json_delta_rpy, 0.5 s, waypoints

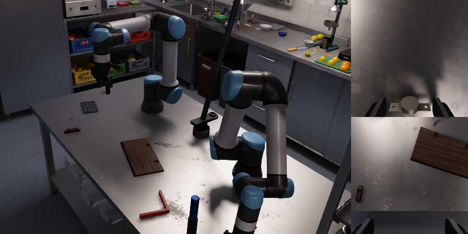R 528 -188 1117, 0 0 -100, 0 100 0, 85. L 485 746 786, 14 5 -99, 33 -94 0, 59. Camera 1267 1269 1892, -56 -67 -50, -79 62 5

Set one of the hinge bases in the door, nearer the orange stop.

{"left": {"position": {"x": -0.1, "y": 0.1, "z": 2.1}, "grip": 0.46}}
